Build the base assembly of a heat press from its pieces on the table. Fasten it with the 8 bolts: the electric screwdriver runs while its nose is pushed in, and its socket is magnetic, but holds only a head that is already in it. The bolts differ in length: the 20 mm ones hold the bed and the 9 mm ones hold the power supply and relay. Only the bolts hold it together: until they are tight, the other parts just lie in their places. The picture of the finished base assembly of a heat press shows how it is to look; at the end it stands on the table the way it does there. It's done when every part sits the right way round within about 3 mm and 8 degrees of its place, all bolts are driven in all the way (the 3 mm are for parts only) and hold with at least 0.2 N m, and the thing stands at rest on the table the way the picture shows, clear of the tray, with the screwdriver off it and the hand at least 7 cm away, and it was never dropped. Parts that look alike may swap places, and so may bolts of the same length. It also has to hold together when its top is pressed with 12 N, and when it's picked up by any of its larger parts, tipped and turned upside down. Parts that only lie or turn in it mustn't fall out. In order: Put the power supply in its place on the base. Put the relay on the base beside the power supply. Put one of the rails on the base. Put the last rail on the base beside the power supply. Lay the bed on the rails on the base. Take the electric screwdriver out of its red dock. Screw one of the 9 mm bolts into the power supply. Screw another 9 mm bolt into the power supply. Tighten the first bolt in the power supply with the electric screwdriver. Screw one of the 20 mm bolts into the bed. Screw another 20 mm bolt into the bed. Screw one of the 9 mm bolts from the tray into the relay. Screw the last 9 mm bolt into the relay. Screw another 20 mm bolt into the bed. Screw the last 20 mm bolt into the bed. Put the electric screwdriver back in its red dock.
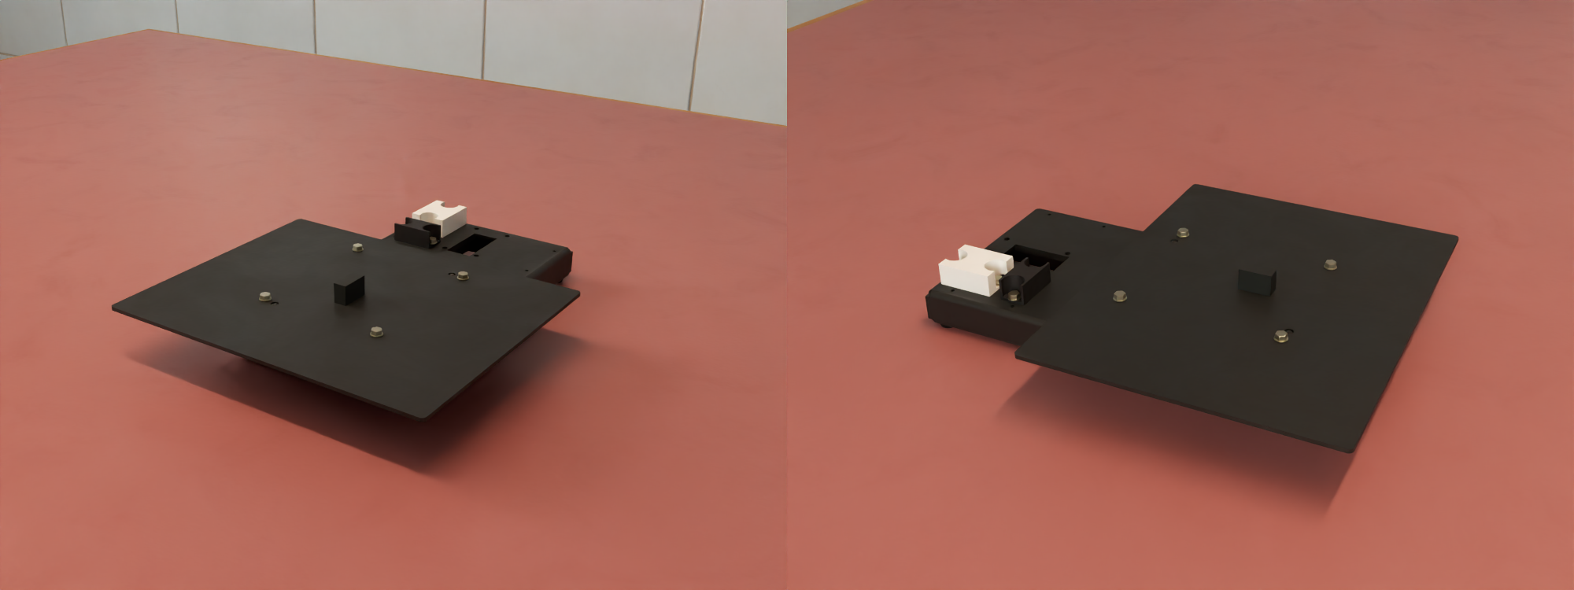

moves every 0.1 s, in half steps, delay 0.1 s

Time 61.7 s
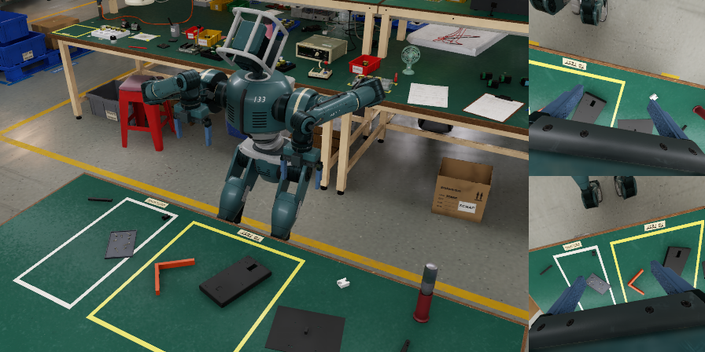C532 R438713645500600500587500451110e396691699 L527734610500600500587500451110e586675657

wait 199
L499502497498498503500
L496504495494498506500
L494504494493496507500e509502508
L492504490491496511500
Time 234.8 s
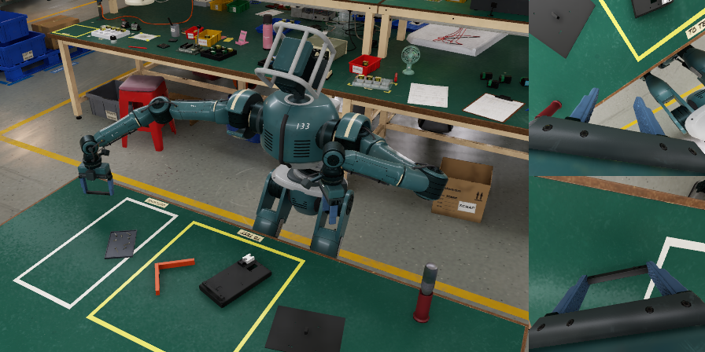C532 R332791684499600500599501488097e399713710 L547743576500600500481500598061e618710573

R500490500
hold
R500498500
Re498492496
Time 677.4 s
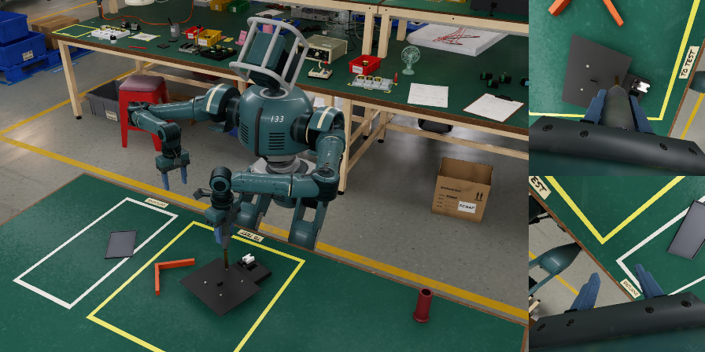C532 R417761649501600500419501441059e377719711 L466760571500600501563499578037e541711573

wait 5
L500500500
L500504500
L500510500
L500512500
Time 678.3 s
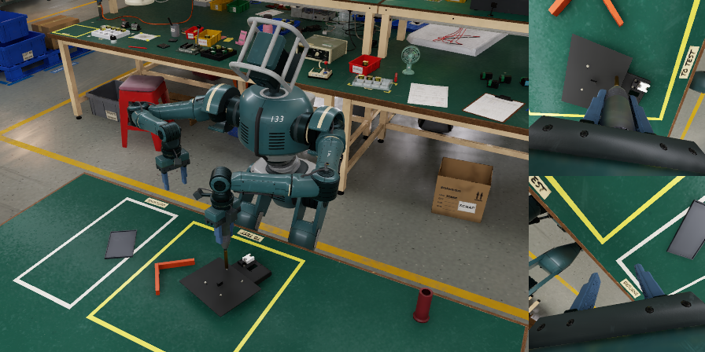C532 R417761649501600500419500441059e377719711 L466760571500600501563500578037e541711573

hold
hold
L500508500
hold
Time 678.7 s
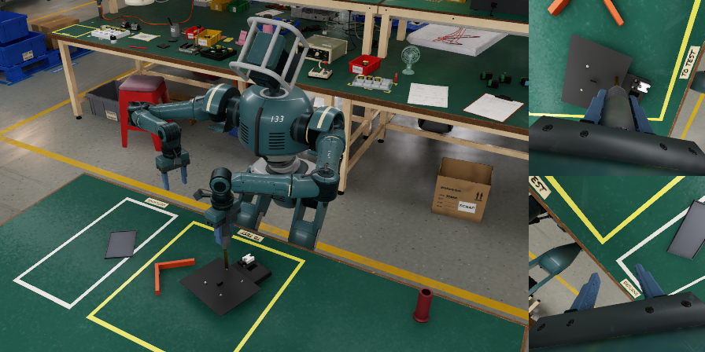C532 R417761649501600500419500441059e377719711 L466761571500600501563500578037e541711573

L500510500
hold
hold
hold
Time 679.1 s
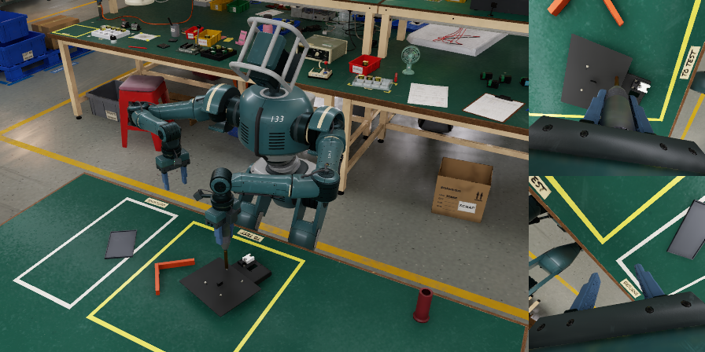C532 R417761649501600500419500441059e377719711 L466761571500600501563500578037e541711573

hold
L500510500
hold
hold
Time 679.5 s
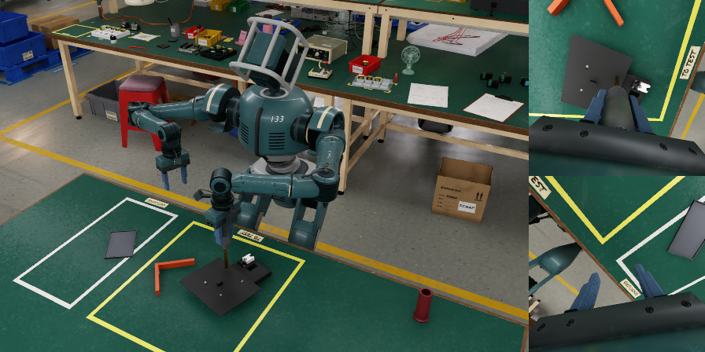C532 R417761649501600500419500441059e377719711 L466761571500600501563500578037e541711573

hold
hold
hold
L500510500
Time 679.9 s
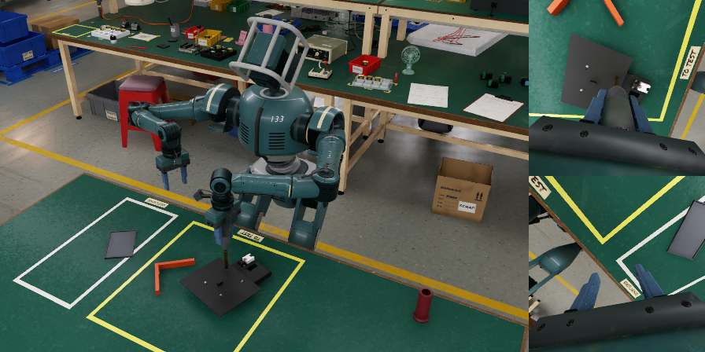C532 R417761649501600500419500441059e377719711 L466761571500600501563500578037e541711573

hold
hold
hold
hold
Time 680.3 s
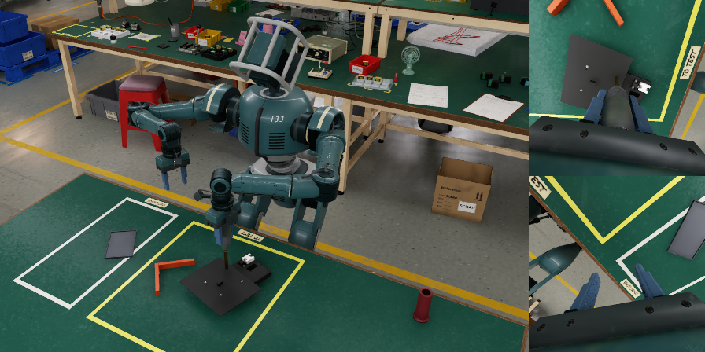C532 R417761649501600500419500441059e377719711 L466761571500600501563500578037e541711573

L500510500
hold
hold
hold
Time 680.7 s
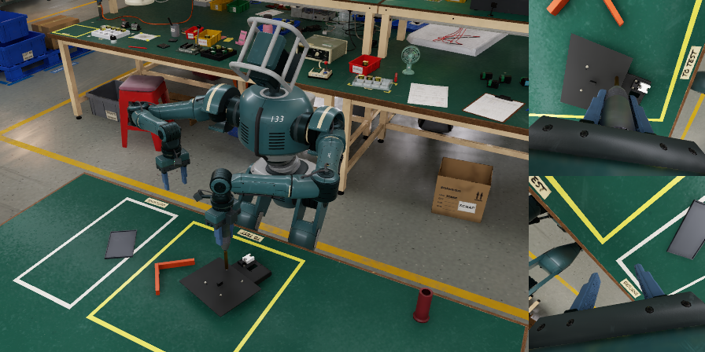C532 R417761649501600500419500441059e377719711 L466762571500600501563500578037e541712573

hold
L500510500
hold
hold
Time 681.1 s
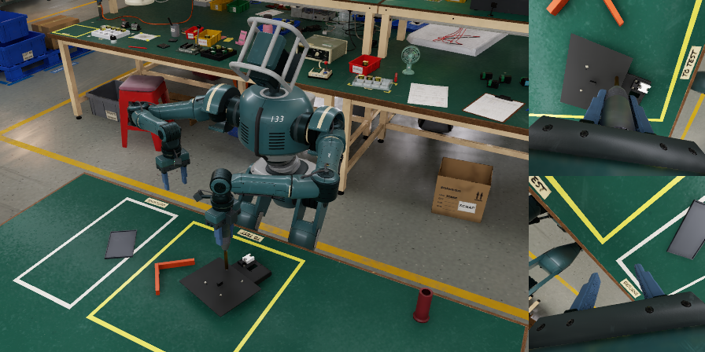C532 R417761649501600500419500441059e377719711 L466762571500600501563500578037e541712573

hold
hold
hold
hold
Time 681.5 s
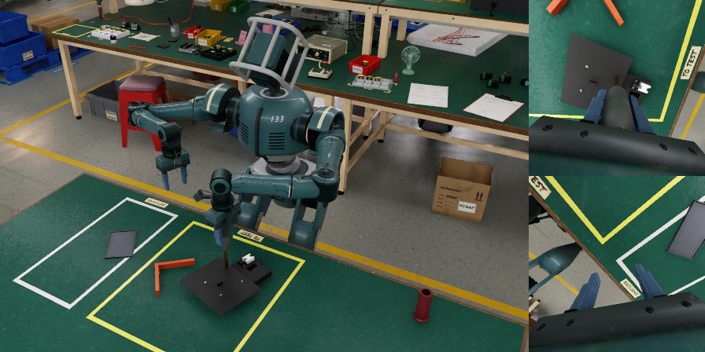C532 R417761649501600500419500441059e377719711 L466762571500600501563500578037e541712573

L500510500
hold
hold
hold
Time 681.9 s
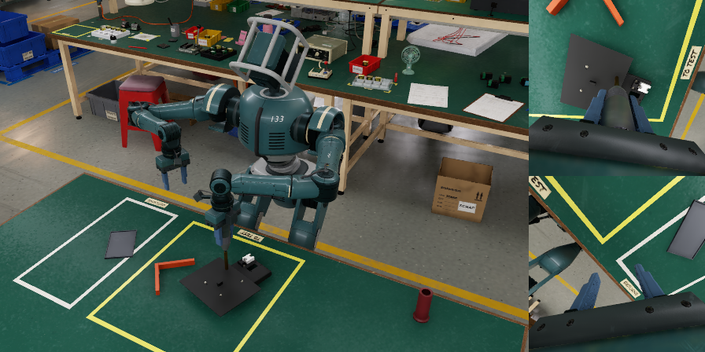C532 R417761649501600500419500441059e377719711 L466762571500600501563500578037e541712573

hold
hold
L500510500
hold
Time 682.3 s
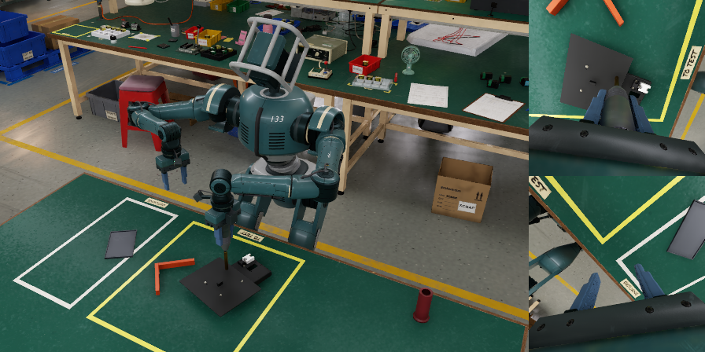C532 R417761649501600500419500441059e377719711 L466762571500600501563500578037e541712573

hold
hold
hold
L500510500
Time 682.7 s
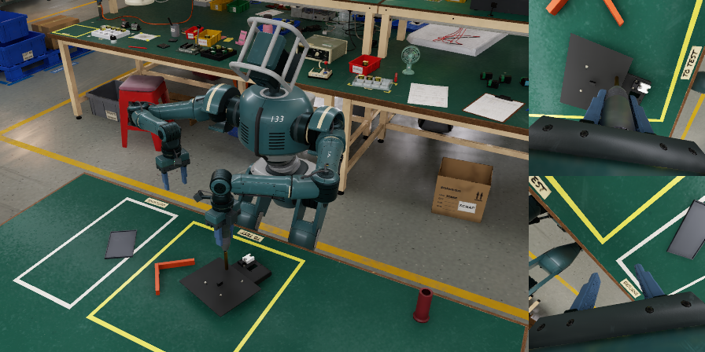C532 R417761649501600500419500441059e377719711 L466762571500600501563500578037e541712573

hold
hold
hold
hold
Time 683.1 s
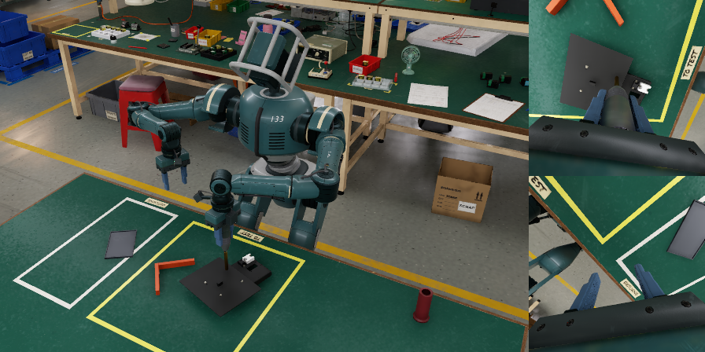C532 R417761649501600500419500441059e377719711 L466762571500600501563500578037e541712573

hold
L500510500
hold
hold
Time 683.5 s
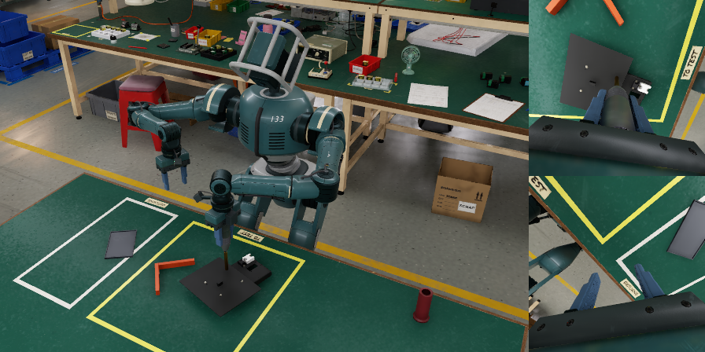C532 R417761649501600500419500441059e377719711 L466763571500600501563500578037e541712573

hold
hold
L500510500
hold
